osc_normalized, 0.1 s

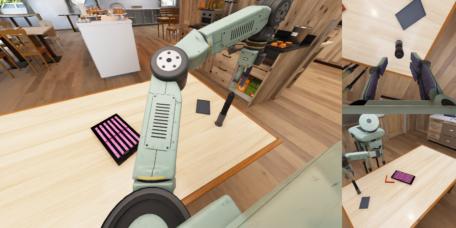R 512 -508 279, 0 0 -100, 32 -95 0, 56. Base. Head -26 45. Camera 229 -36 551, 63 -31 -71, -44 -90 0

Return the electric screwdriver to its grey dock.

done
